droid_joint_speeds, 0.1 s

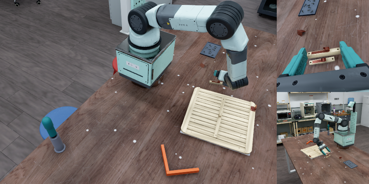R joints 9 66 18 102 45 48 35, 379 169 69, -35 73 -59, 93 34 -13, 78. Camera 485 -836 903, -37 57 -73, 84 54 0

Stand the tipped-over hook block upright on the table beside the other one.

[-0.08, 0.33, 0.30, -0.10, 0.09, -0.22, -0.44, 0.28]
